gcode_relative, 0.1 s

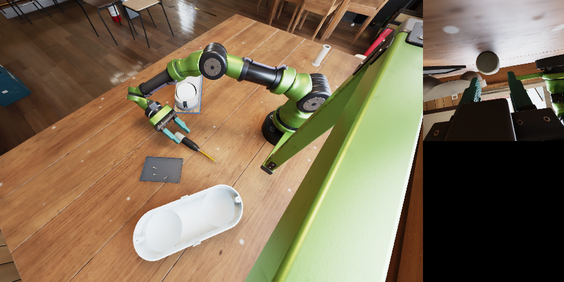R 292 310 48, -88 -7 -47, 7 -100 0, 50. Camera 21 451 527, 30 -36 -88, -77 -64 0

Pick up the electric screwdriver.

G91 G1 X-4.8 Y-0.6 Z-4.7
